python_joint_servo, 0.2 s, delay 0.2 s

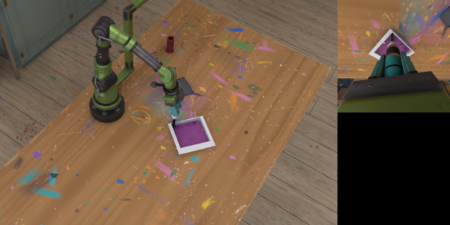R joints 2 -3 16 125 -11 49 -16, 334 87 171, 24 7 -97, -27 96 0, 40. Camera 841 -889 1657, -29 51 -81, 83 56 6
arm.servo_j([0.042, -0.045, 0.285, 2.189, -0.189, 0.862, -0.283])
arm.gripper.move(0.040)

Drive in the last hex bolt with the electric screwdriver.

arm.servo_j([0.043, -0.042, 0.284, 2.193, -0.183, 0.856, -0.284])
arm.gripper.move(0.031)
